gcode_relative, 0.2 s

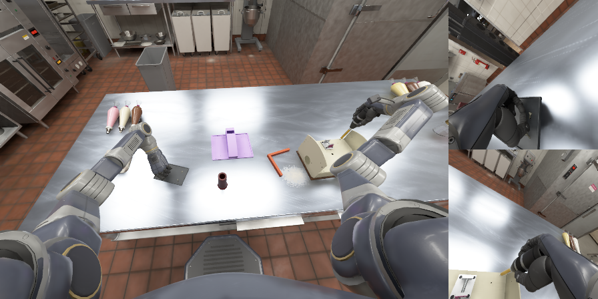R 564 -646 208, 7 -1 -100, 94 -33 7, 27, tips 14 27 124, 23 68 125, 7 69 125, -10 43 56, -22 42 51. L 474 260 0, 4 -19 -98, 95 30 -2, 0, tips 18 -40 106, 19 -52 107, 6 -44 65, -10 -42 57, -21 -41 52. Base. Camera 108 -7 674, 59 -4 -80, -7 -100 0

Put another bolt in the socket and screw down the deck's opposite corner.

T1 G91 G1 X0.0 Y0.0 Z0.0 A0.0 B0.0 C0.0 S11.6
T2 M100 (thumb) -0.1 3.0 -0.1
T2 M100 (index) -0.1 -3.2 -0.1
